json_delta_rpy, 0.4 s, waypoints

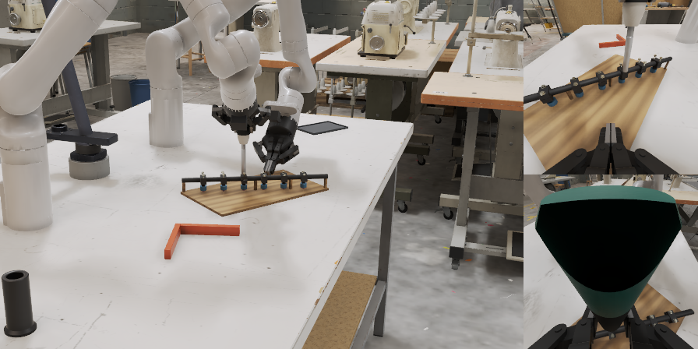R 409 12 924, -19 74 -65, 97 26 0, 30. L 436 137 789, 1 -82 -58, -100 -1 -1, 0. Camera 946 -1486 1326, -30 90 -31, 95 32 1

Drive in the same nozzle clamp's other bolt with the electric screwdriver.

{"right": {"position": {"x": 3.4, "y": -8.3, "z": 17.7}, "rotation": {"roll": -0.3, "pitch": 0.3, "yaw": -0.1}, "grip": 0.00}, "left": {"position": {"x": -1.6, "y": 0.5, "z": -10.8}, "rotation": {"roll": 1.3, "pitch": 0.6, "yaw": 0.8}}}
